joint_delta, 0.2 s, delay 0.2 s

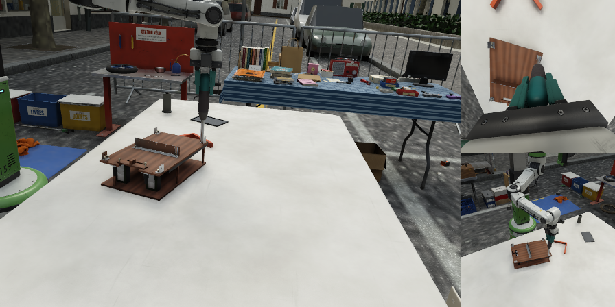R joints 61 80 -95 79 -99 83 -83, 839 -170 1015, -1 -1 -100, 98 21 -1, 32. Torso joints 549. Base. Camera 1051 -1332 1266, -9 93 -36, 99 13 7

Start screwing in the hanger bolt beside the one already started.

R502500503501503498498468
